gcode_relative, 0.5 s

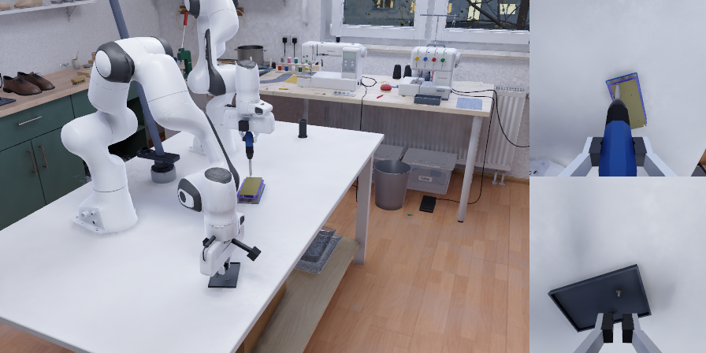R 567 -499 805, -1 0 -100, 5 -100 0, 8. L 358 79 955, 0 -1 -100, 100 0 0, 28. Camera 1158 -1452 1587, -40 82 -42, 90 42 -2

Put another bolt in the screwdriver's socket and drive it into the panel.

T1 G91 G1 X0.0 Y0.0 Z0.0 A0.0 B0.0 C0.0 S9.1
T2 G91 G1 X0.0 Y0.0 Z0.0 A0.0 B0.0 C0.0 S0.0
